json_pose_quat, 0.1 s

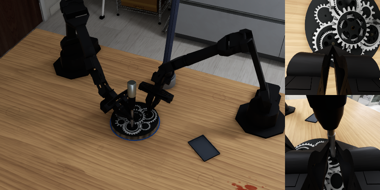R 342 -11 85, 27 84 -47, 96 -27 6, 11. L 241 24 43, 37 -16 -92, -4 -99 16, 0. Camera 1323 502 1231, -66 -31 -68, -41 91 -1
{"right": {"position": [0.342, -0.011, 0.085], "rotation": [0.290, -0.673, -0.530, -0.426], "gripper": 0.011}, "left": {"position": [0.241, 0.024, 0.043], "rotation": [0.082, 0.979, -0.007, 0.187], "gripper": 0.000}}

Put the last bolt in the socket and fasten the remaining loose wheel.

{"right": {"position": [0.342, -0.012, 0.085], "rotation": [0.292, -0.670, -0.536, -0.423], "gripper": 0.001}, "left": {"position": [0.240, 0.024, 0.043]}}
